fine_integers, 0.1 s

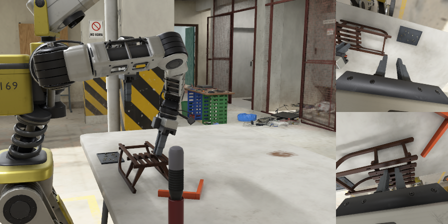R 383 27 111, -29 0 -96, 0 -100 0, 17. L 331 261 272, 0 0 -100, 0 100 0, 26. Base. Camera 22 -1134 447, 32 93 -16, 95 -32 0
38324,2651,11101,31085,-45,-4546,1678,33084,26057,27244,-68,-31371,38,2579,0,0,0

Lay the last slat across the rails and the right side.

38200,2558,10837,31084,-45,-4549,0,33084,26056,27244,-68,-31371,38,2579,0,0,0
